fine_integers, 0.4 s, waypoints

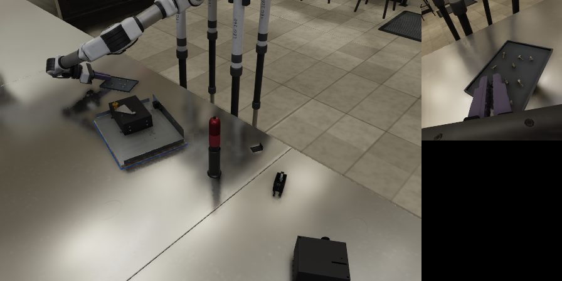R 493 -297 29, -75 51 -42, 56 83 0, 6. Base. Camera 1429 884 856, -64 -42 -64, -55 83 0
49308,-29695,2935,-5935,-19373,-3753,618,0,0,0

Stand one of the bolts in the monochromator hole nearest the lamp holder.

53452,-16737,7167,-6771,-23838,-2711,43,-6,-10,-1
